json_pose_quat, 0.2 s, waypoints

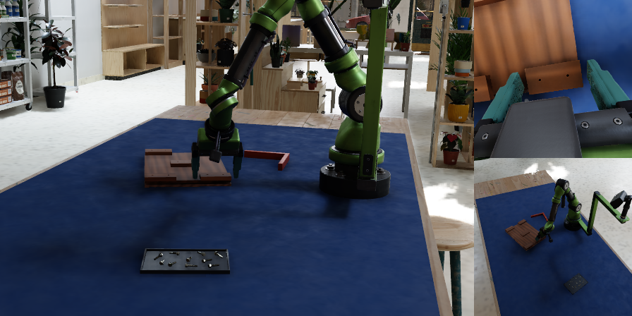R 336 59 34, 17 -47 -87, -94 -35 0, 90. Camera -34 1545 434, 20 -95 -23, -98 -21 2
{"arm": {"position": [0.336, 0.059, 0.034], "rotation": [0.149, 0.793, -0.552, 0.211], "gripper": 0.090}}

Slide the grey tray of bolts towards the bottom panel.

{}
